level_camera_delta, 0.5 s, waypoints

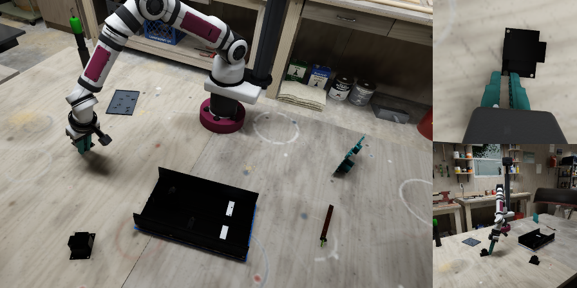R -362 653 577, -29 94 18, 59 3 80, 10. Camera 1432, 6 72 69, 100 -8 0

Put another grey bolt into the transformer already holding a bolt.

R502459508504497497507
